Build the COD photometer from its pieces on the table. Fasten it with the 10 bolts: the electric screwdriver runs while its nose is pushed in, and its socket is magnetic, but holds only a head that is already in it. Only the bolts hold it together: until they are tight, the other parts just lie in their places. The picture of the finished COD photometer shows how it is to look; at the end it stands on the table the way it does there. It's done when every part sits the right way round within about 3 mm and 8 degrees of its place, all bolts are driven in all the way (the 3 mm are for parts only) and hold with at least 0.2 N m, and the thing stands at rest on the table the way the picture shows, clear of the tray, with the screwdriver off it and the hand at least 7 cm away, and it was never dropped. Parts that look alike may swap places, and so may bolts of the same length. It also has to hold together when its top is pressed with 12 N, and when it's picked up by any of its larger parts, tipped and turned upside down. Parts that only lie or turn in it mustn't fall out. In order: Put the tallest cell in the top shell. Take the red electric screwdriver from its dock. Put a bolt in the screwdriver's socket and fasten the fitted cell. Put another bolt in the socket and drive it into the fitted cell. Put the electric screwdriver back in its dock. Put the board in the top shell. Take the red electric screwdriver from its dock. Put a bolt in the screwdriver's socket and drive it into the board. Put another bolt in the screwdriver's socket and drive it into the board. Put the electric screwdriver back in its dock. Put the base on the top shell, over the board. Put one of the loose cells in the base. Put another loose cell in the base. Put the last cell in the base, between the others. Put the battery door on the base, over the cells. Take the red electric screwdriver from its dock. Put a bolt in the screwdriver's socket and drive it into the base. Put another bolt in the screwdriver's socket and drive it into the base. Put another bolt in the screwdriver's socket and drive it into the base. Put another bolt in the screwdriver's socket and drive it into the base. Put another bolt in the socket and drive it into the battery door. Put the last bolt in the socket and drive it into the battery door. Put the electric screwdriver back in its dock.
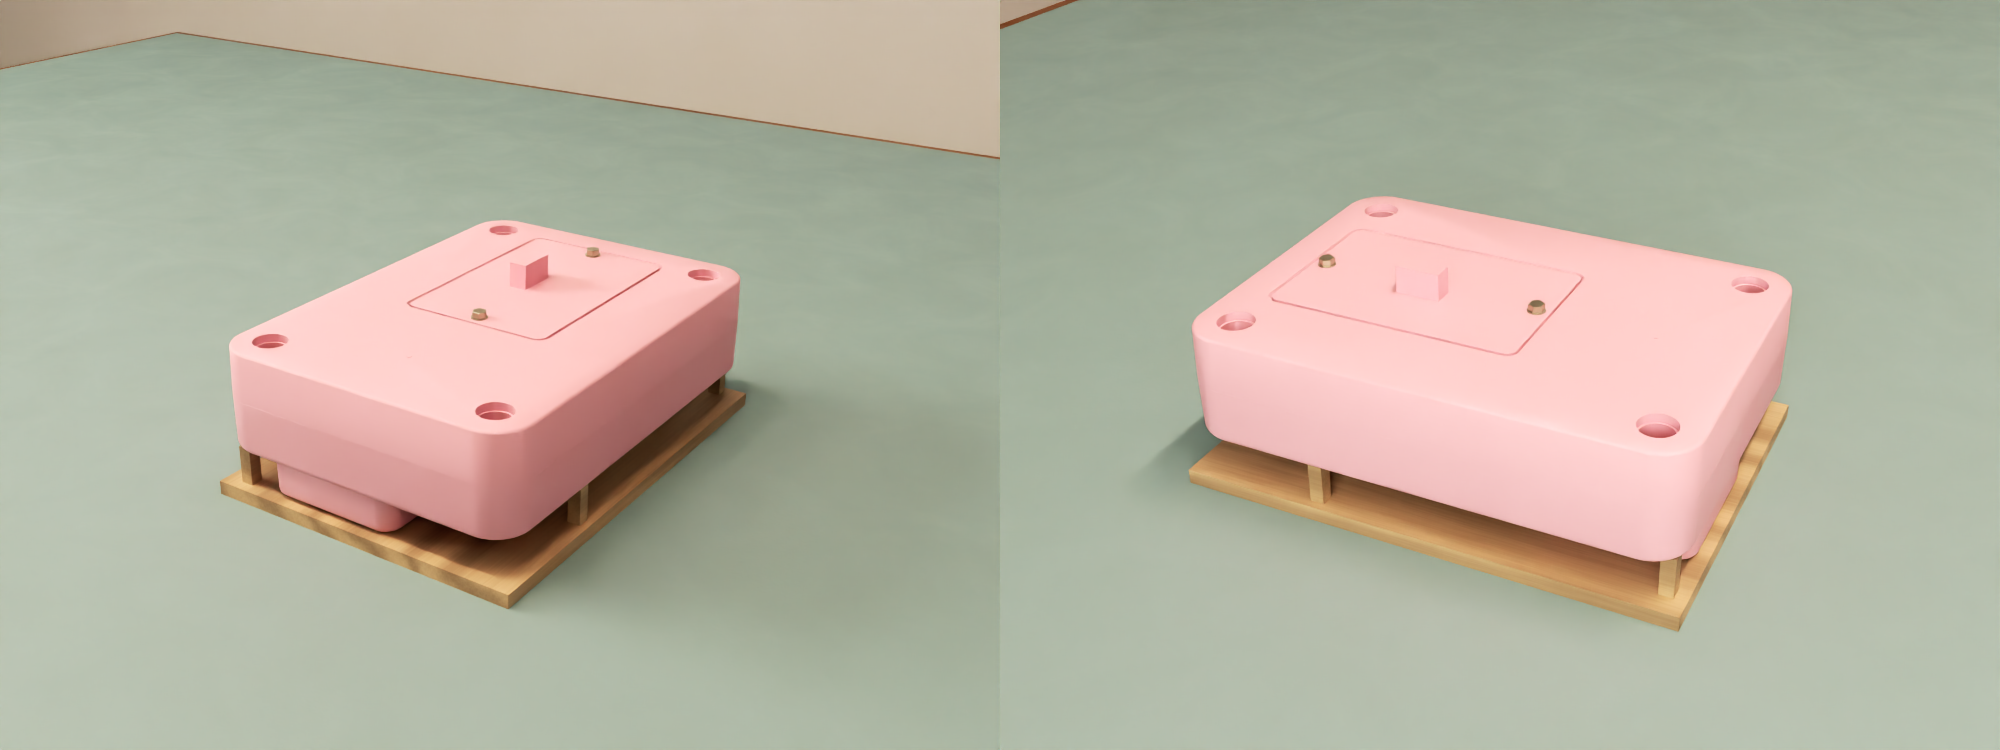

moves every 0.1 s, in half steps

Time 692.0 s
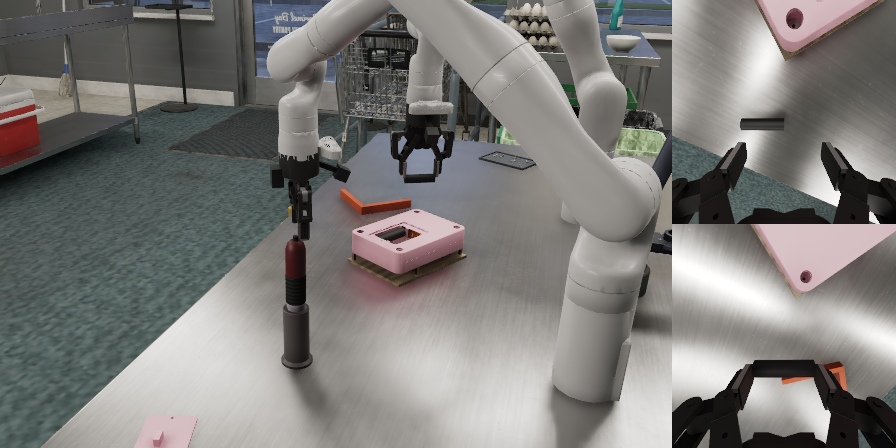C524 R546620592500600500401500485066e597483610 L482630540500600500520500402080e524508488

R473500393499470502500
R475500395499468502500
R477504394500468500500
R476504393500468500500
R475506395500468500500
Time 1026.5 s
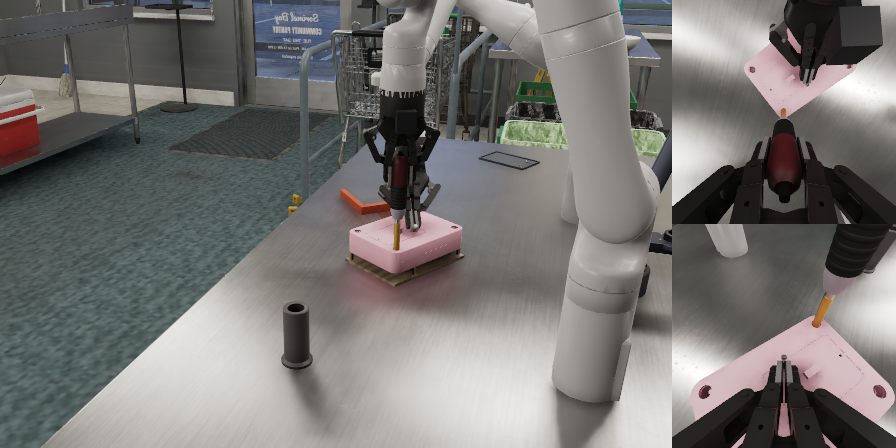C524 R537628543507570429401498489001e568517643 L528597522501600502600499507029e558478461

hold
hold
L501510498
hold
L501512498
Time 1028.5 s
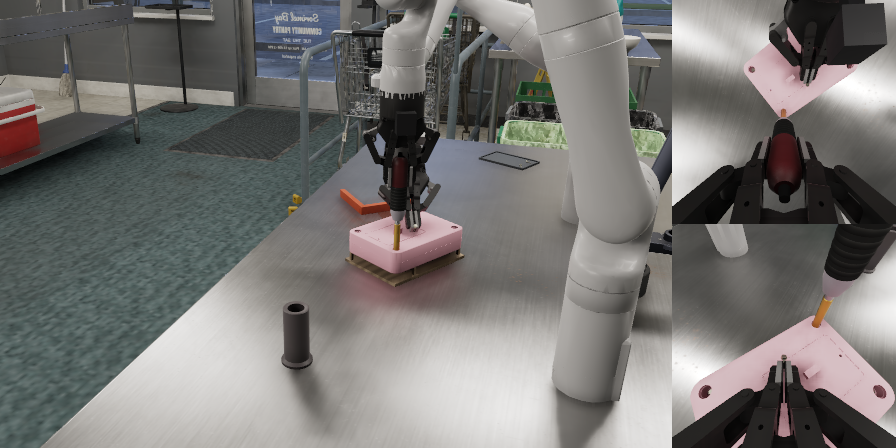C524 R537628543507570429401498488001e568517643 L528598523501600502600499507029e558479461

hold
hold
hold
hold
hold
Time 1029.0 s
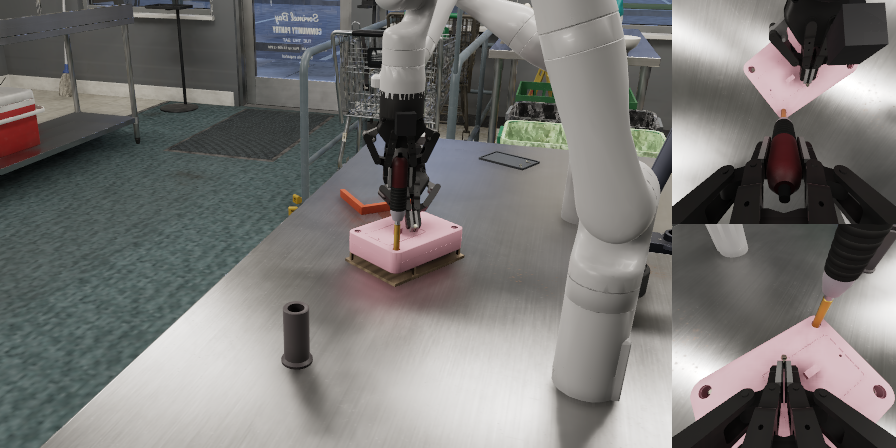C524 R537628543507570429401498488001e568517643 L528598523501600502600499507029e558479461

hold
hold
hold
hold
hold
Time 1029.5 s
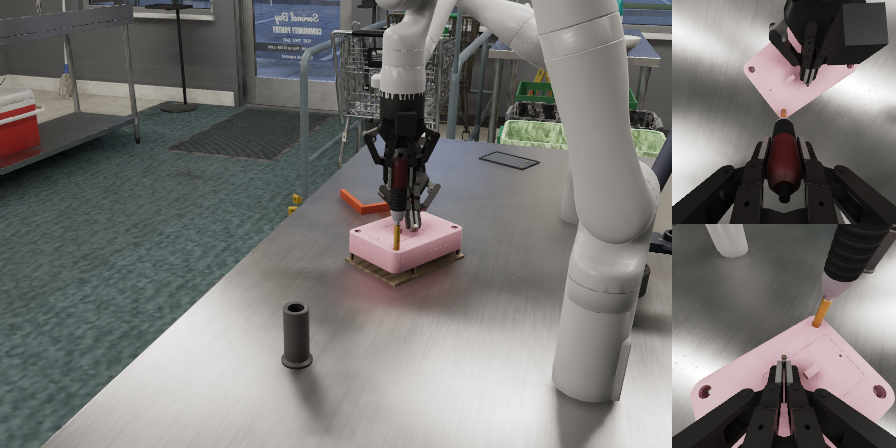C524 R537628543507570429401498488001e568517643 L528598523501600502600499507029e558479461

hold
hold
hold
hold
hold
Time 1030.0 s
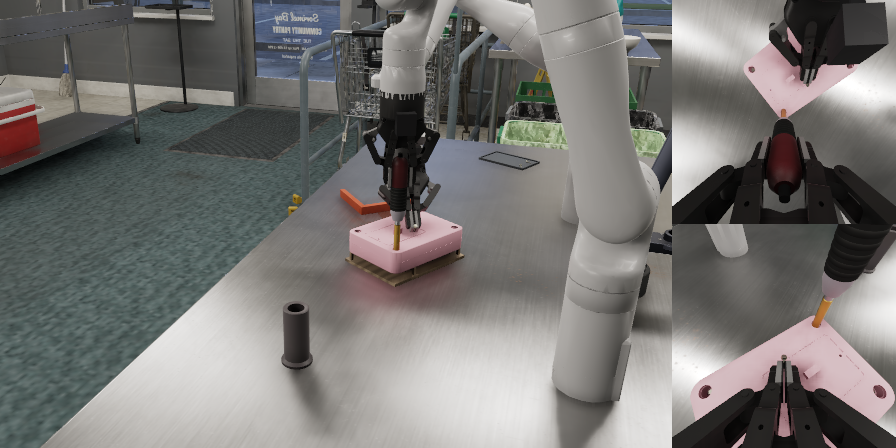C524 R537628543507570429401498488001e568517643 L528598523501600502600499507029e558479461

L500508497
L500498497
L501486498
L501478498
L501472498
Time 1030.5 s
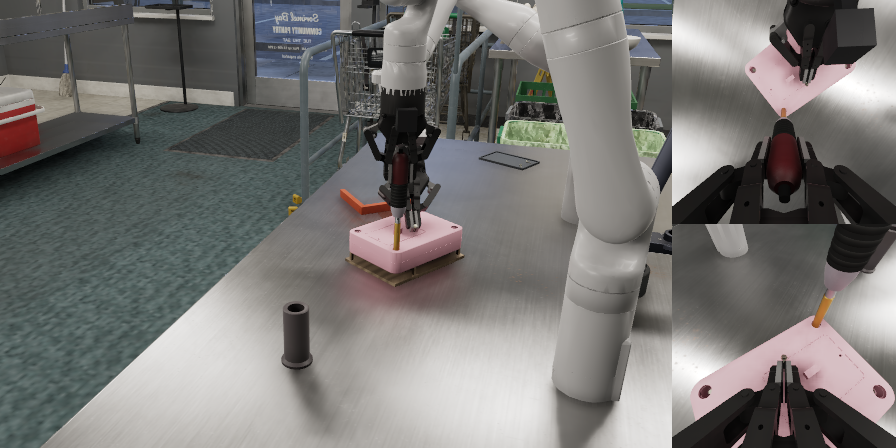C524 R537628543507570429401498488001e568517643 L528597522500600502600500507029e559478460

L500476500
hold
hold
hold
L500498500
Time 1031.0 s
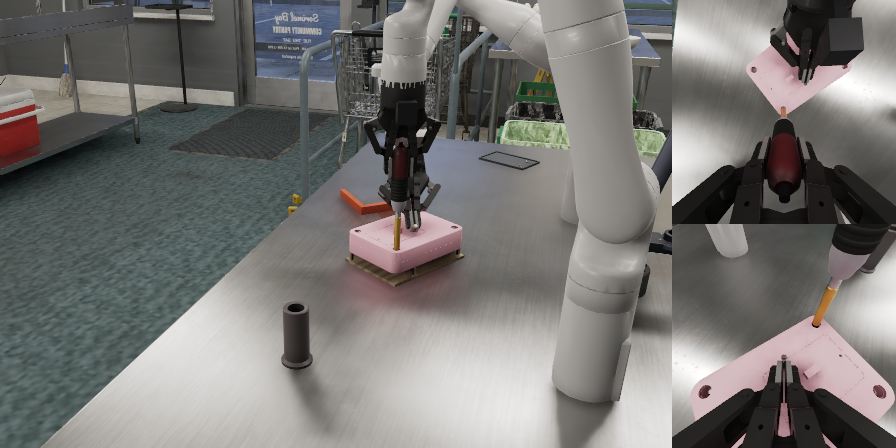C524 R537628543507570429401498488001e568517643 L528594522501600502600499507029e560478459

hold
hold
hold
hold
hold
hold
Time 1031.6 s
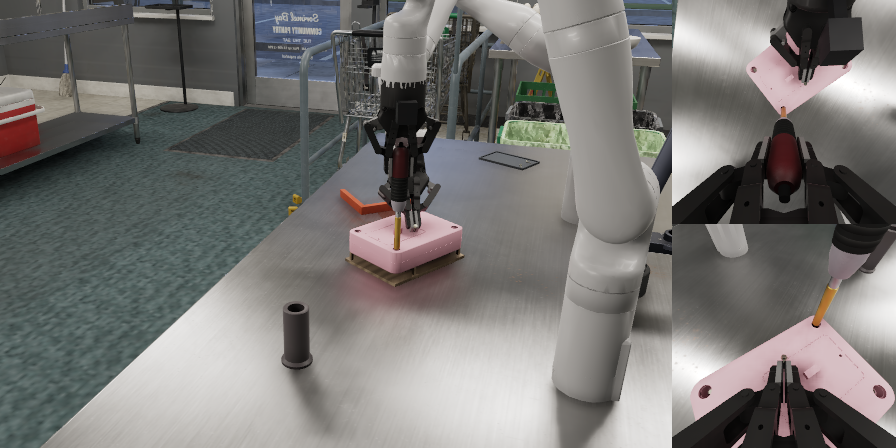C524 R537628543507570429401498488001e568517643 L528594522501600502600499507029e560478459

hold
hold
hold
hold
hold
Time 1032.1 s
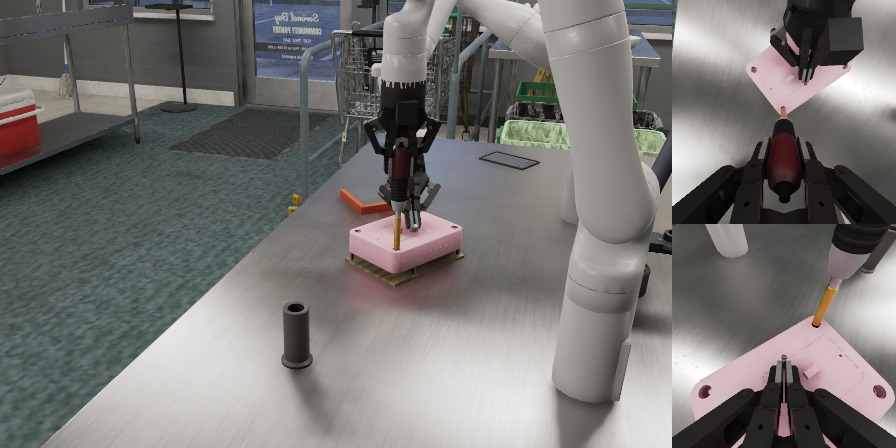C524 R537628543507570429401498488001e568517643 L528594522501600502600499507029e560478459

hold
hold
hold
hold
hold
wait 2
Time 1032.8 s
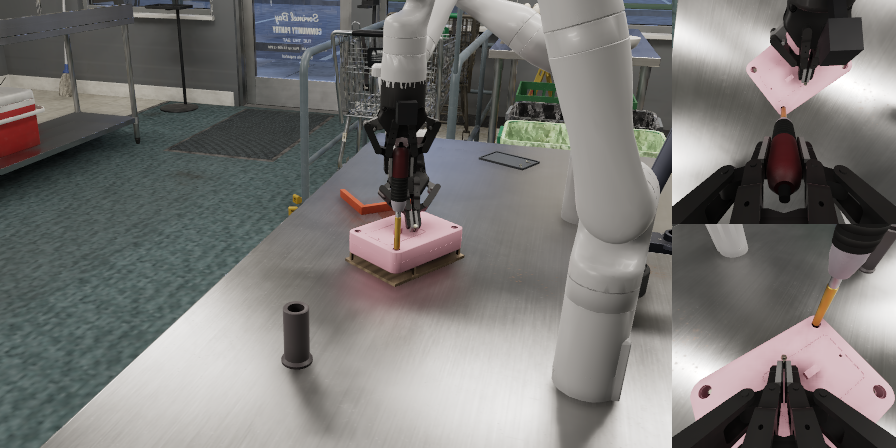C524 R537628543507570429401498488001e568517643 L528594522501600502600499507029e560478459

hold
hold
hold
hold
hold
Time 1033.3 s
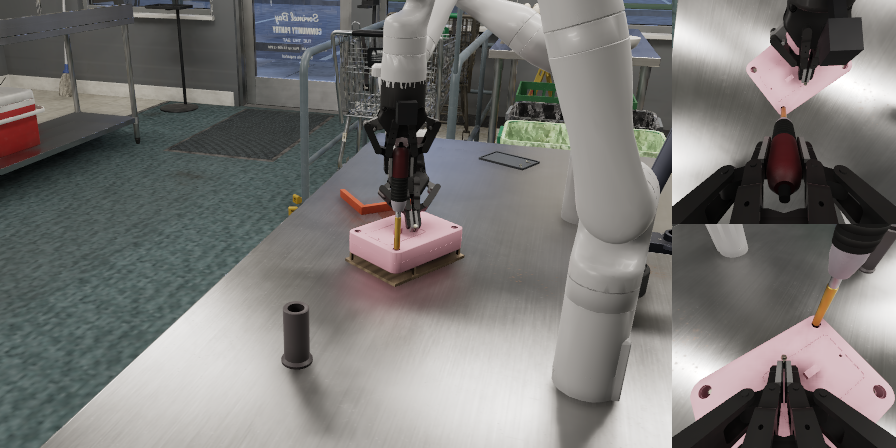C524 R537628543507570429401498488001e568517643 L528594522501600502600499507029e560478459

hold
hold
hold
hold
hold
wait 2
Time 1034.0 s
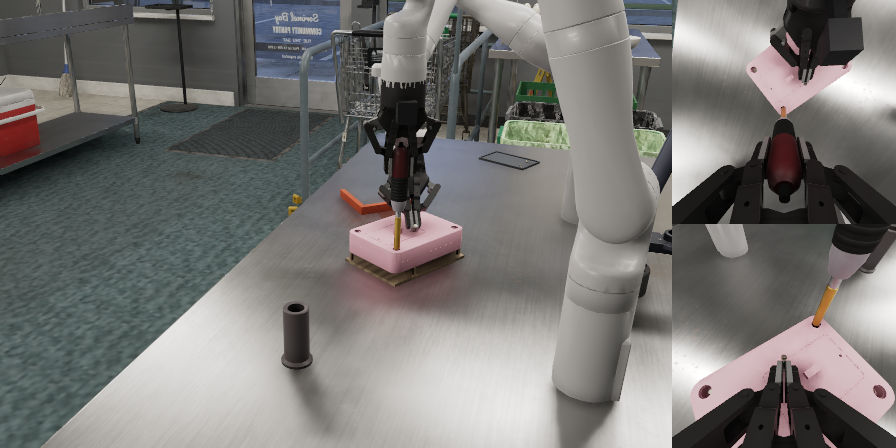C524 R537628543507570429401498488001e568517643 L528594522501600502600499507029e560478459

hold
hold
hold
hold
hold
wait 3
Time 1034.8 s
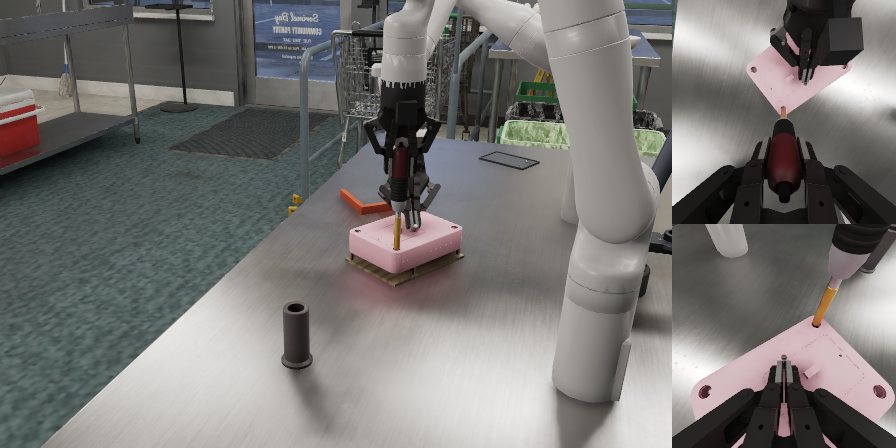C524 R537628543507570429401498488001e568517643 L528594522501600502600499507029e560478459

hold
hold
hold
hold
hold
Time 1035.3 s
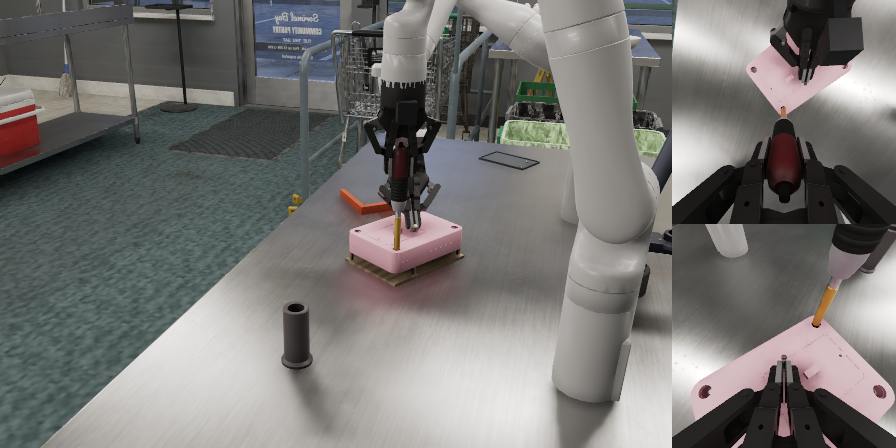C524 R537628543507570429401498488001e568517643 L528594522501600502600499507029e560478459

hold
hold
hold
hold
hold
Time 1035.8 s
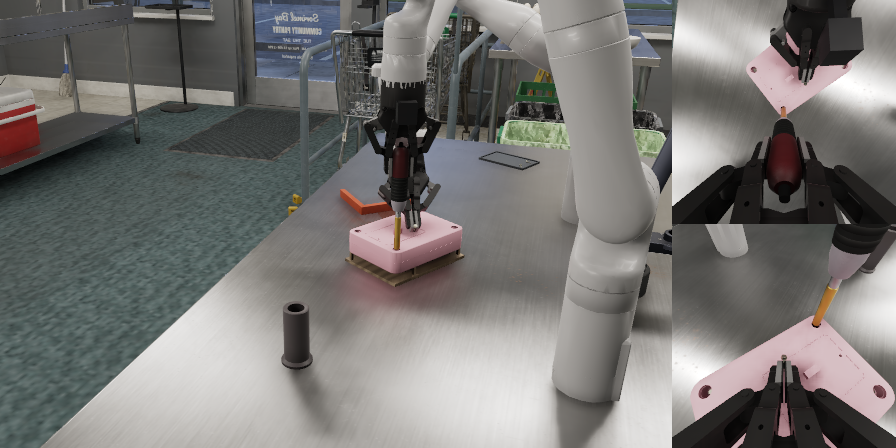C524 R537628543507570429401498488001e568517643 L528594522501600502600499507029e560478459

hold
hold
hold
hold
hold
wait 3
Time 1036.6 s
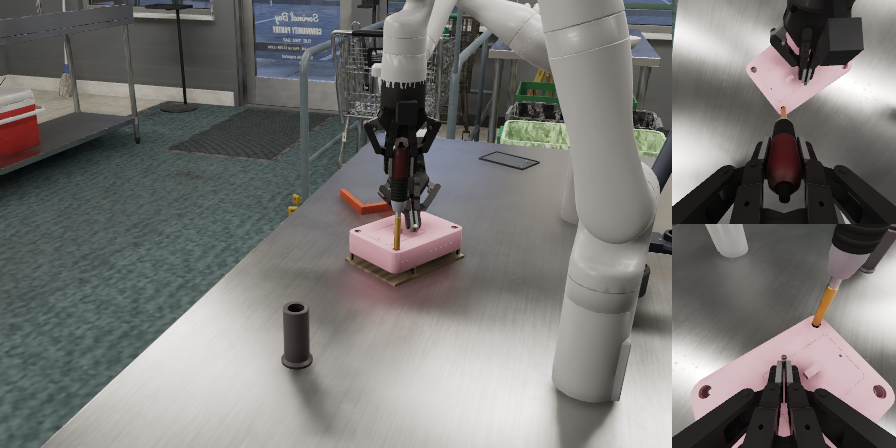C524 R537628543507570429401498488001e568517643 L528594522501600502600499507029e560478459

hold
hold
hold
hold
hold
R501496506 L500490500
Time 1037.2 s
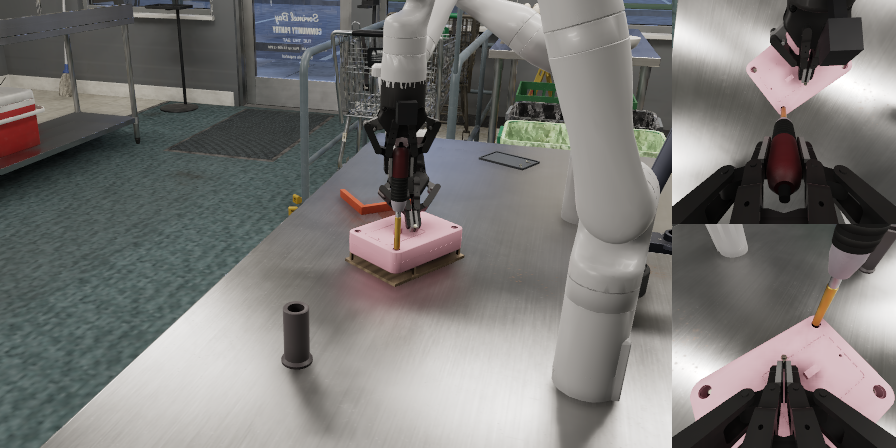C524 R537628543507570429401498488001e568517643 L528594522501600502600499507029e560478459

R498482512 L500480500
R496468527500504500500 L499470502
R490464544497510500500 L500468500
R486472566494516501500 L500466500
R482478583493522499500 L500468500
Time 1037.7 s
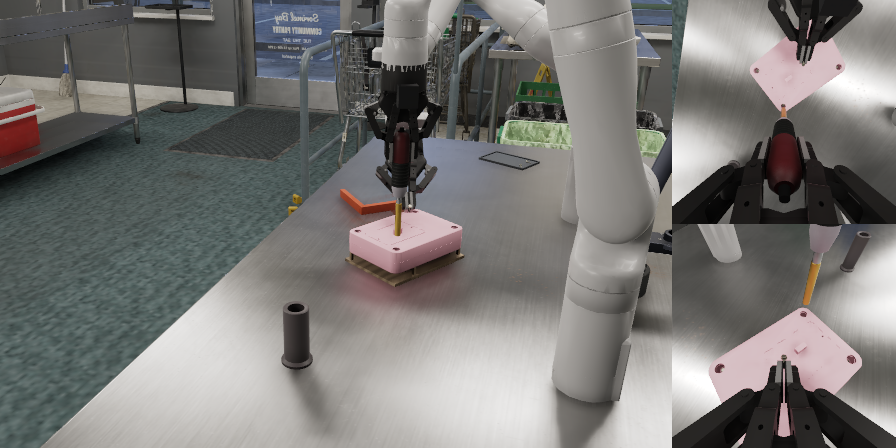C524 R535621554500569427400498497001e576512649 L528586522500600502600499507029e563477458

R480488595492526501500 L497472510503500500500
R481498600492528501500e561510577 L496480525507500498500
R483512597489526501500 L492486545512500494500
R480522597490526502500 L488494565519500492500
R484530587490524500500 L483498584526500493500
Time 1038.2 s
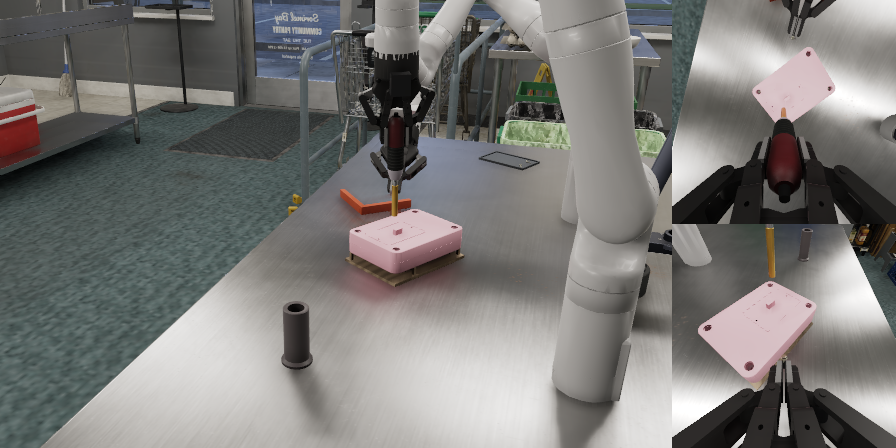C524 R530623580481563424402497522001e591517670 L526582533504599513600495506029e560477458

R485532573493520499500 L482500599530500491500
R489528555494514501500 L481498603532500490500e444522512
R493522538496510502500 L481498603532498490500
R496512520497506500500 L483498591529498493500
L487502577523500493500
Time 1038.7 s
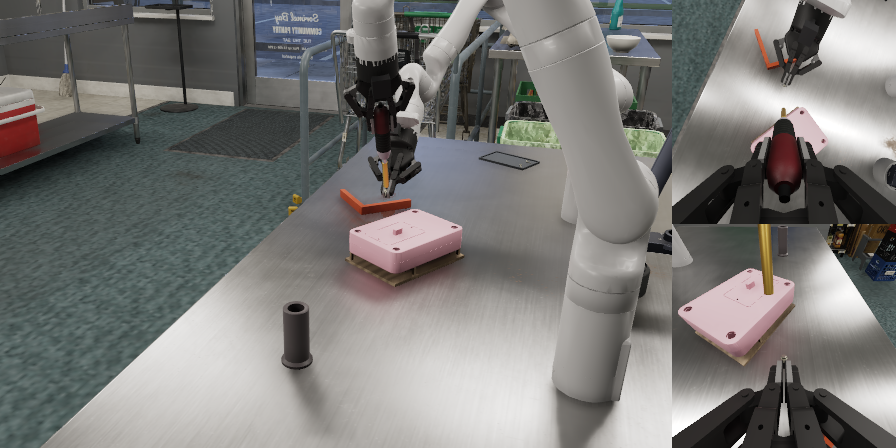C524 R528629591474559424405499532001e598527681 L521583558512592537599486504029e547483463

R499500502 L493512556517500495500
L502528535
L506534521
L506530512
L502520507
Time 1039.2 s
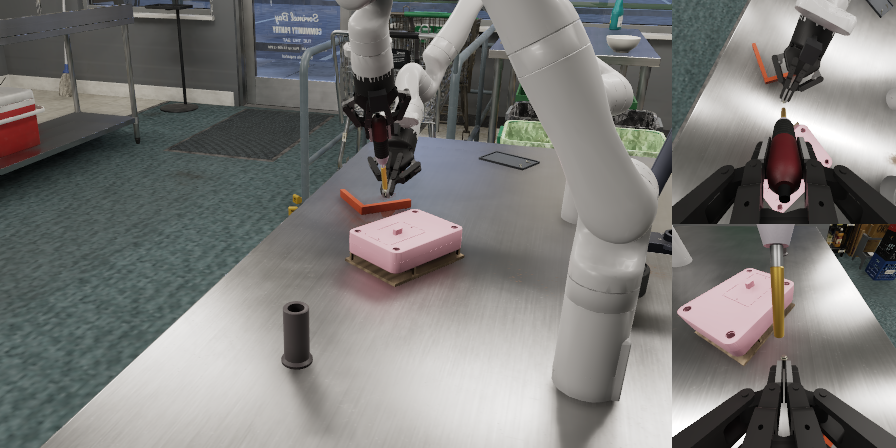C524 R528629591474559424405499532001e598527681 L522590566513590542599484504029e541487467

hold
L502500501
hold
hold
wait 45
R500500497500500503500
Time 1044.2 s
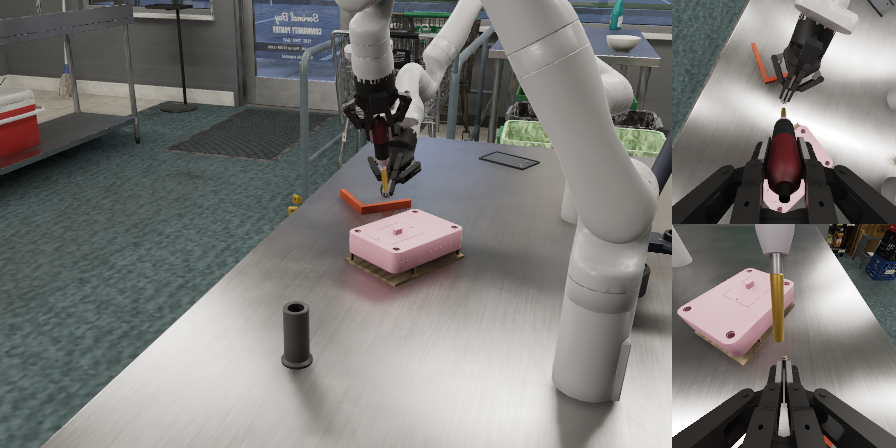C524 R528629591474559424405498532001e598527681 L522590566513590542599484504029e541487467

R500500490497496510500
R504500483495492519500
R503498484498490524500
R497494487504490524500
R495492493505490519500
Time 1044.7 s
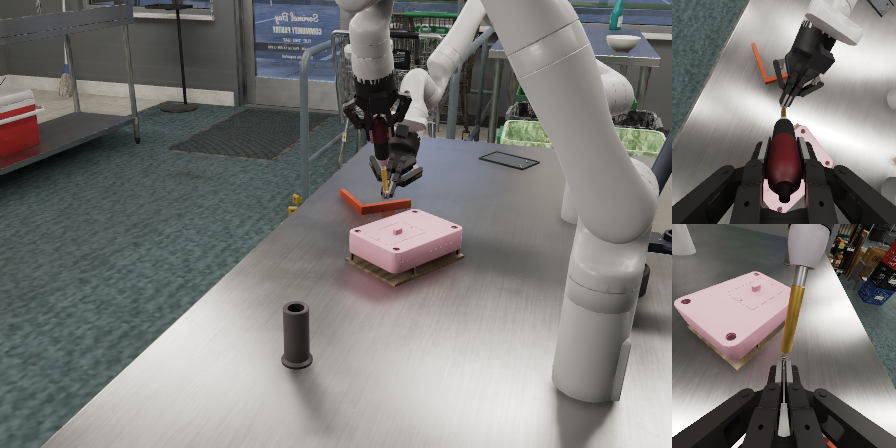C524 R528628587470554422405482524001e600534687 L522590566513590542599484504029e541487467

R497492495506492515500
R497492497
R497494497500498503500
R497496500
R497498500 L500500500502504501500
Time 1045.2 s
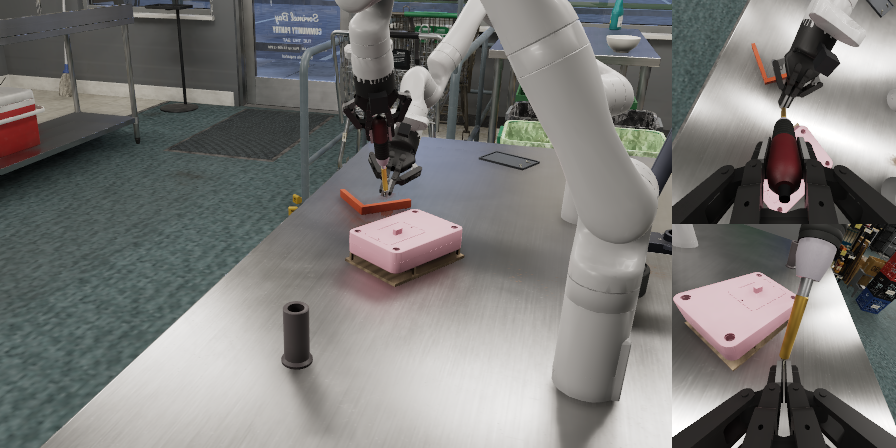C524 R527627587469554422405476521001e601534687 L522590566513590542599484503029e541487467

R497498500 L500500500506528512500e470514483
R496498499500502497500 L500500500507554523500e440528469
L500502500509566528500e425540465
R497498500498502496500 L500502500511568527500e421548467
L500502500509554520500e435544473
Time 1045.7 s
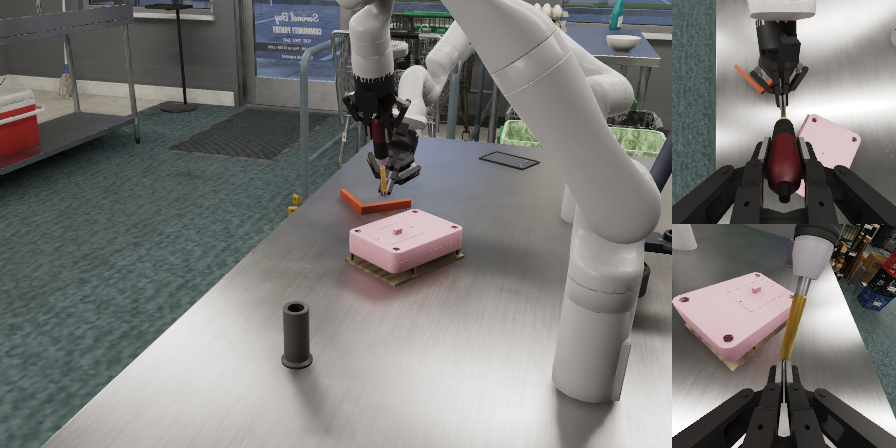C524 R526627587470555422405478522001e600533686 L521590567513590542592505461029e528493461

R500498500497502497500 L500502500501504498500e485510496
R503500500498504496500 L502502501493456477500e539474521
R501500498498504493500 L503502500490432468500e568458534
R501498498496504492500 L506500499488428470500e578458540
R498496499496504492500 L506500499488428470500e577464542
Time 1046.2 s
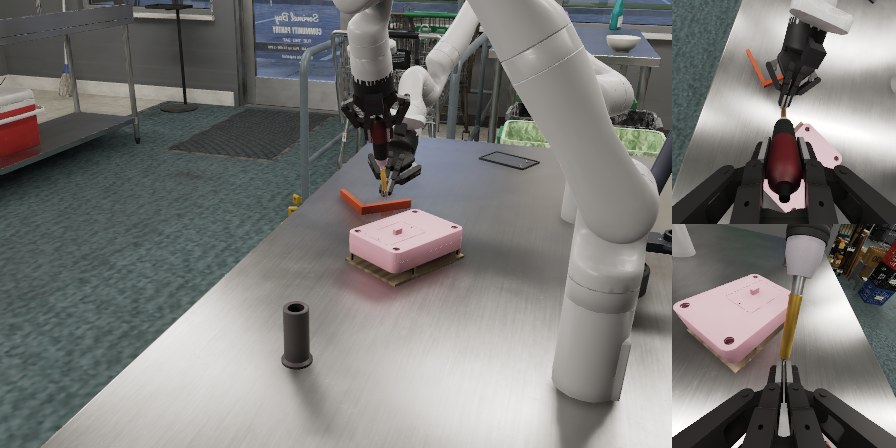C524 R527627587470555422405484525001e600533686 L521590566513589543599486498029e536489464

R501496498496504489500 L504498501488428467500e572472548
R503498497496506489500 L503500503486426466500e568478550
R501500498496506489500 L503500503488426467500e565482547
R501500498498504490500 L503498500487428469500e563488546
R501498498496504492500 L502496501488430470500e560490543
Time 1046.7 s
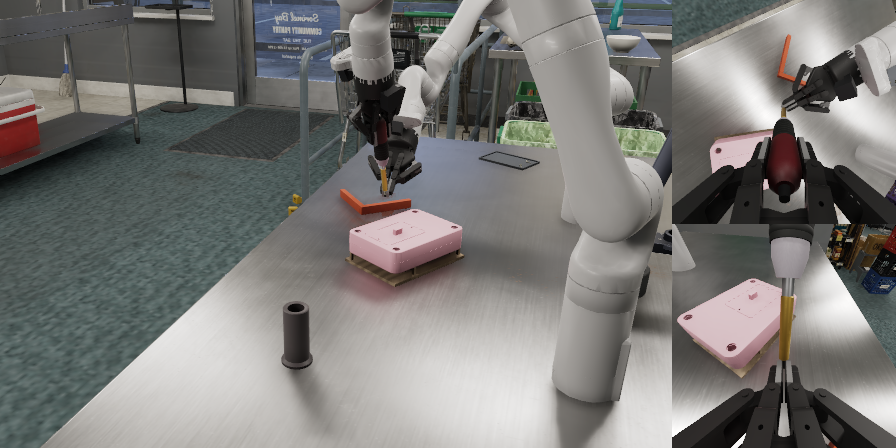C524 R527627586472555421405493529001e598531684 L522590566513590542576464554029e552484475

R503498500498504493500 L502498501494456482500
R503498500497502495500 L502498501500492497500
L500498500501516508500
L499500502503526513500
L497502500504520508500
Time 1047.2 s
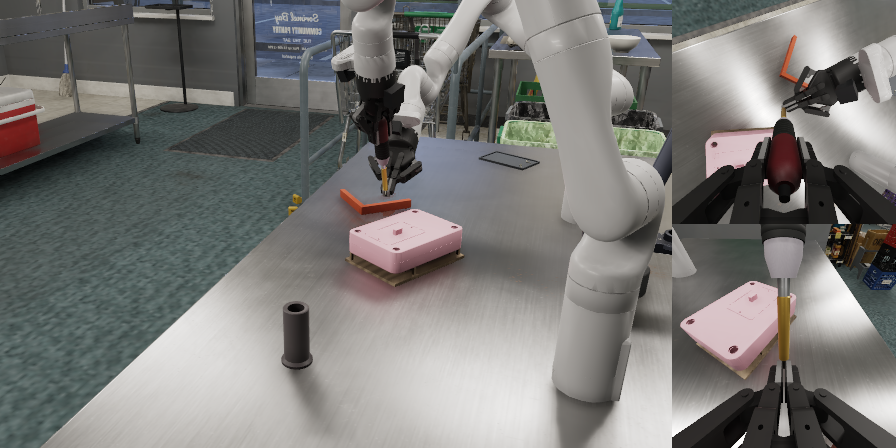C524 R528626586473555421405498531002e598530684 L522590567512590541572463559029e556483478

hold
L500500500
hold
hold
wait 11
R500500500500500500514
